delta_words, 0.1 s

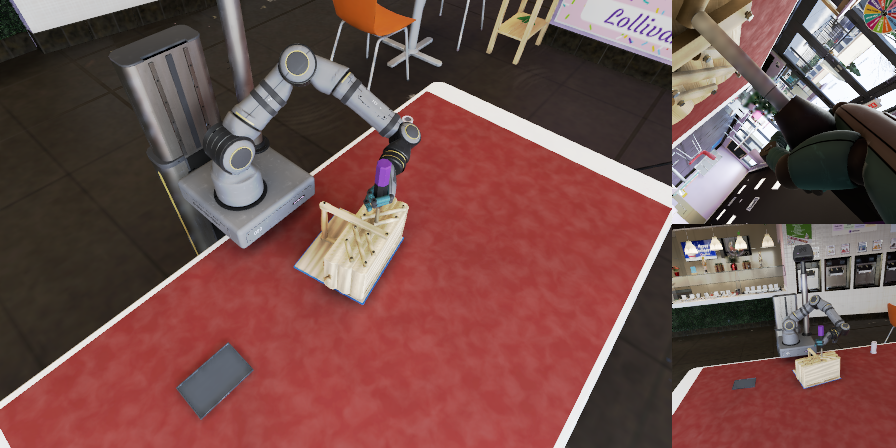R 68 691 603, -88 12 -46, 47 8 -88, 0, tips 31 55 86, 16 29 61, 4 28 61. Base. Camera 946, 1 79 61, 100 -1 0

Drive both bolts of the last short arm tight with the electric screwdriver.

R right 2 up 3 away 1 tipaway 0t498507496i502508481m500510487 B500500500
